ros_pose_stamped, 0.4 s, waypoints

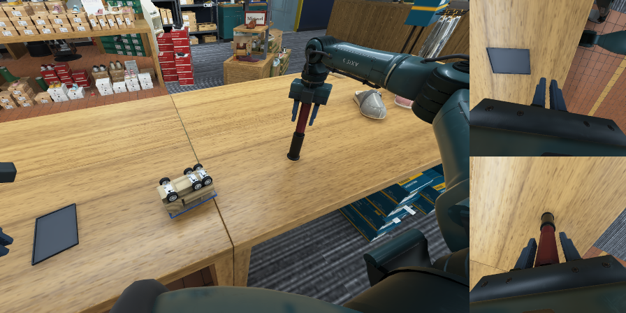R 546 -460 167, -1 0 -100, -76 -65 1, 46. L 401 285 173, 0 0 -100, -100 0 0, 9. Base. Head -23 42. Camera 106 -32 515, 69 -29 -67, -39 -92 0
right_pose: {position: {x: 0.5455, y: -0.4596, z: 0.1671}, orientation: {x: 0.907, y: -0.421, z: -0.003, w: 0.002}}
right_gripper: {position: 0.0459}
left_pose: {position: {x: 0.4013, y: 0.2851, z: 0.1726}, orientation: {x: 0.707, y: -0.707, z: -0.001, w: 0.001}}
left_gripper: {position: 0.0094}
base: {forward: 0.0000, left: 0.0000, turn_left: 0.000}
head: {pan: -0.396, tilt: 0.734}

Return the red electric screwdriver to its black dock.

right_pose: {position: {x: 0.5455, y: -0.4602, z: 0.1714}, orientation: {x: 0.907, y: -0.422, z: -0.004, w: 0.002}}
right_gripper: {position: 0.0481}
left_pose: {position: {x: 0.4014, y: 0.2850, z: 0.1727}, orientation: {x: 0.707, y: -0.707, z: -0.001, w: 0.000}}
left_gripper: {position: 0.0097}
base: {forward: 0.0001, left: 0.0000, turn_left: 0.000}
